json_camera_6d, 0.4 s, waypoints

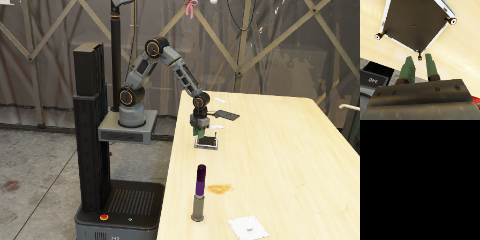R 96 75 1742, -5 91 41, 61 36 -71, 26. Base. Camera 1613, 5 -91 -41
{"arm": {"position": [0.096, 0.075, 1.742], "rotation": [0.790, -0.217, 0.574, 0.611, 0.358, -0.706], "gripper": 0.026}, "base": [0.000, 0.000, 0.000]}

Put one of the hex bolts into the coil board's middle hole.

{"arm": {"position": [0.098, 0.038, 1.725], "rotation": [0.790, -0.215, 0.574, 0.611, 0.358, -0.707], "gripper": 0.026}, "base": [0.000, 0.000, 0.000]}
